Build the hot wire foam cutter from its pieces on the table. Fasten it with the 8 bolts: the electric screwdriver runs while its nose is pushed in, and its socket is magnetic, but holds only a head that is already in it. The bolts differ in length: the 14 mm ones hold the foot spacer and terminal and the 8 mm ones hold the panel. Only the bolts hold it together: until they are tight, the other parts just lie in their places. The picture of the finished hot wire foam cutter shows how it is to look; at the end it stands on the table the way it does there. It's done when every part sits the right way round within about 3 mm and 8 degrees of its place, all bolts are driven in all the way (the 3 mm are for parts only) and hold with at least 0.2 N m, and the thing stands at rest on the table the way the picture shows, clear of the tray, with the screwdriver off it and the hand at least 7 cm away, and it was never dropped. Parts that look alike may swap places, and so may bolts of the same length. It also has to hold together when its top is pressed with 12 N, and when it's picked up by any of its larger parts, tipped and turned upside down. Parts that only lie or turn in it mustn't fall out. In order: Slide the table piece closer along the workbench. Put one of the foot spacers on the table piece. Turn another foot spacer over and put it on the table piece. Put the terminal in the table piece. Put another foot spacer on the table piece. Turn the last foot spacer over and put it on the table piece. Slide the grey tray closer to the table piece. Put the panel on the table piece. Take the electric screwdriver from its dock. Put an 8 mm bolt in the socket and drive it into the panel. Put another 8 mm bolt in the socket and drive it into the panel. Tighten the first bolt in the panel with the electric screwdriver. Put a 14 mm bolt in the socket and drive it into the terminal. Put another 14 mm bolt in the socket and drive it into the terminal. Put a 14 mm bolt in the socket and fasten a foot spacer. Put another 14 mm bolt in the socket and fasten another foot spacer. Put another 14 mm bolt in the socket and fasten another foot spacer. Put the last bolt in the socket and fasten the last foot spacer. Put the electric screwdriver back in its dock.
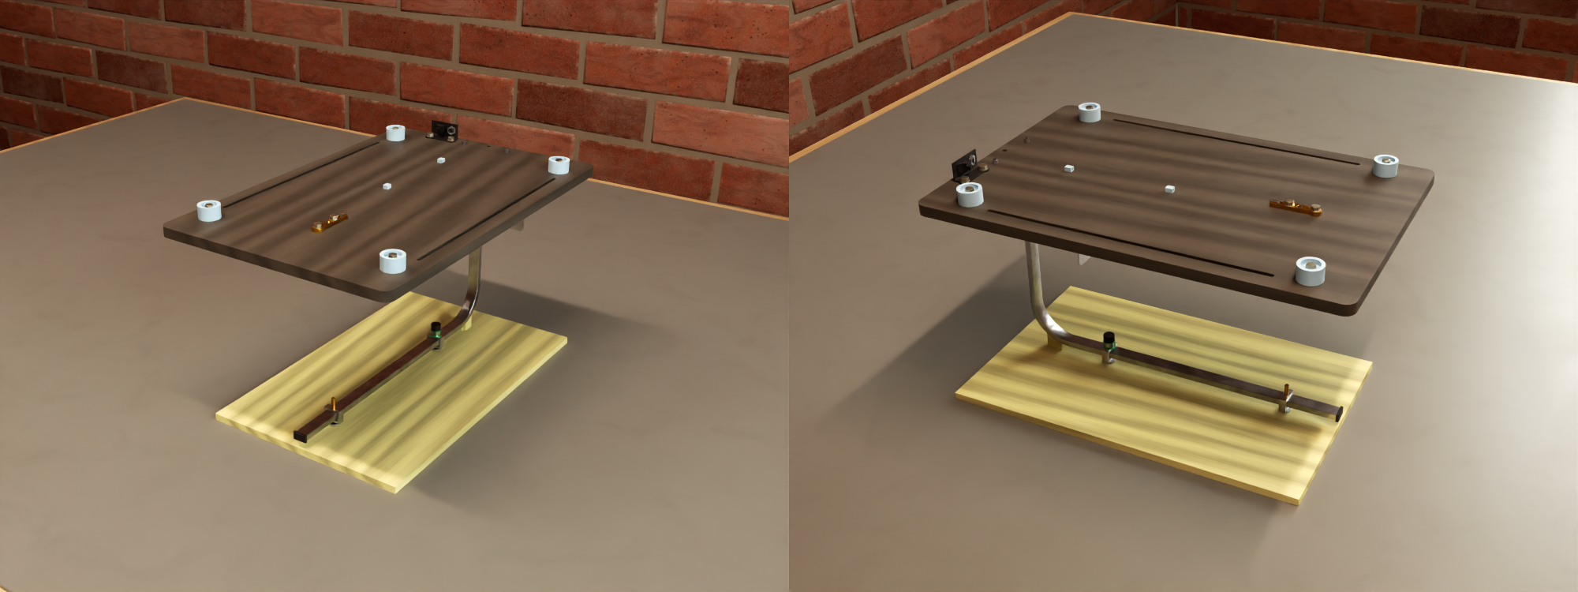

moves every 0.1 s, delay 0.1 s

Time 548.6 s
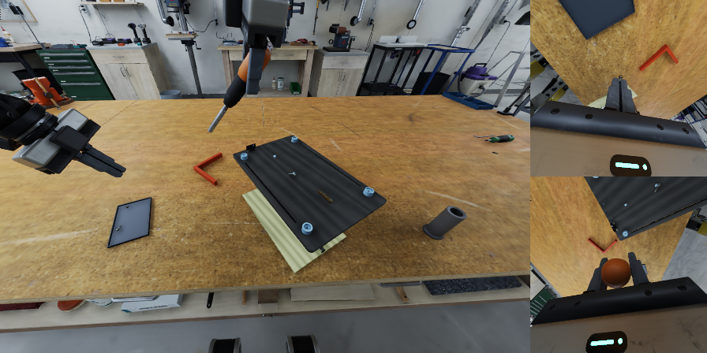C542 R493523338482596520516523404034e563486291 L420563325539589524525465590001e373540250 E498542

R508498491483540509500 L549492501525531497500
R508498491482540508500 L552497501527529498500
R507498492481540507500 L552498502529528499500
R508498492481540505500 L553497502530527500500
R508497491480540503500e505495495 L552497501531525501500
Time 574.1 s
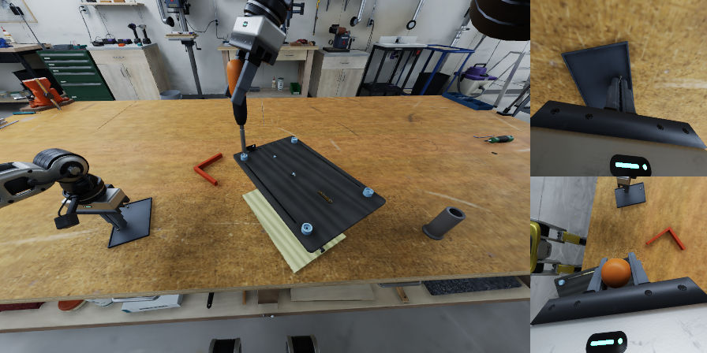C542 R483530341455587478456500590034e549490295 L397610320500600500400500500001e374541253 E498542

R499501503
hold
hold
hold
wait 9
R500500500
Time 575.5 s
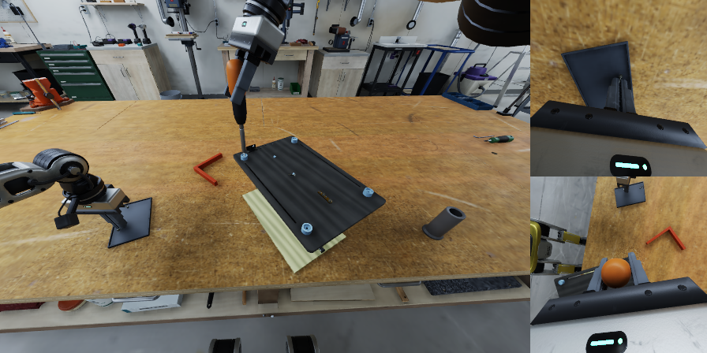C542 R483530342456587478456501590034e548491295 L397610320500600500400500500001e374541253 E498542

R500498499
hold
hold
R500499500
R500500500
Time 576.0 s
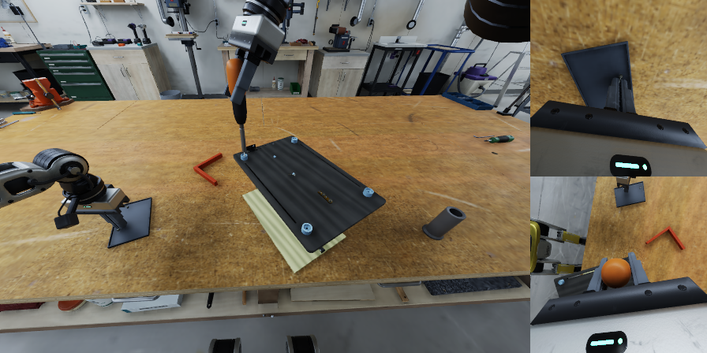C542 R483530341456587478456500590034e549490295 L397610320500600500400500500001e374541253 E498542

R499501499
R498501498
R500500498
R503500499
R503500502
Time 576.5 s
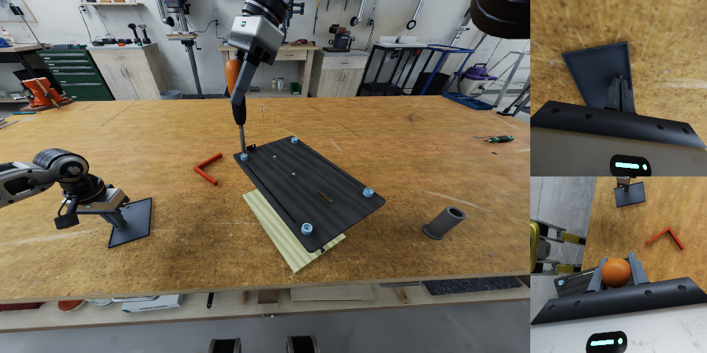C542 R483530341456587479456500590034e549489295 L397610320500600500400500500001e374541253 E498542

R502500505
R498500504
R495500503
R495501499
R497501496
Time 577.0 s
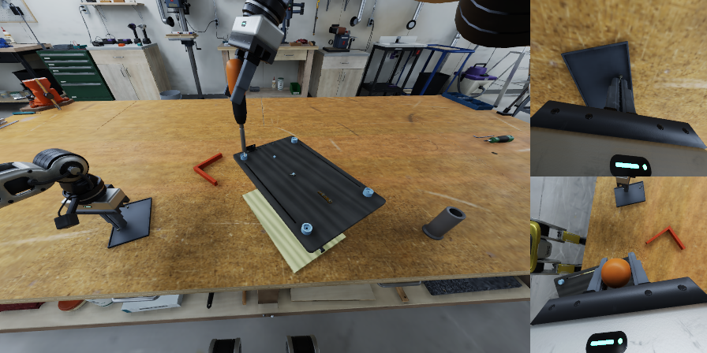C542 R482530342456587478456501590034e548491295 L397610320500600500400500500001e374541253 E498542

R502500496
R505498498
R503499501
R499500503
hold
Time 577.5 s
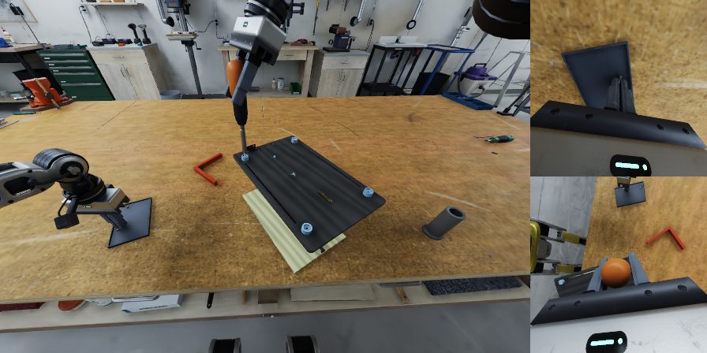C542 R483530341456587478456500590034e550489295 L397610320500600500400500500001e374541253 E498542

hold
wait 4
R500500500
R500502499
R500504499
R500504500
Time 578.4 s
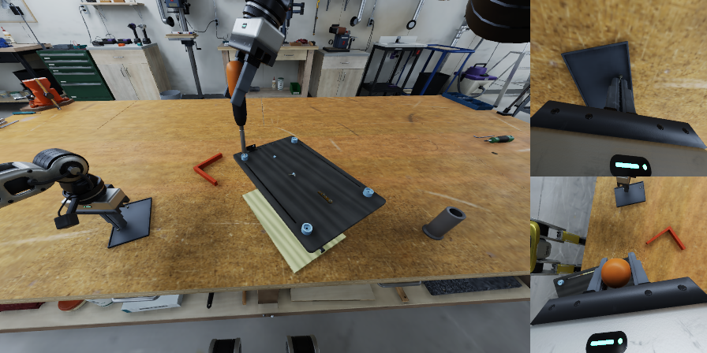C542 R483531341456587478456500590034e550490295 L397610320500600500400500500001e374541253 E498542

R500503501
hold
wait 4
R499501500
R499500499
hold
